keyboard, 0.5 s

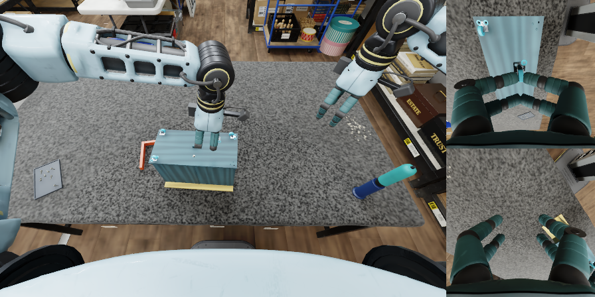R 290 343 329, 0 100 0, -71 0 -71, 56, tips 18 -36 131, 19 36 131, -19 36 131, -19 -36 131. L -44 413 289, -12 99 0, -8 -1 -100, 3, tips 19 9 109, 19 -10 109, -19 -6 107, -19 6 107. Base. Head 0 58. Camera 1442, 0 85 53, 100 0 0

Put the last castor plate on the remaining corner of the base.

L> d27 f53 s20 x3
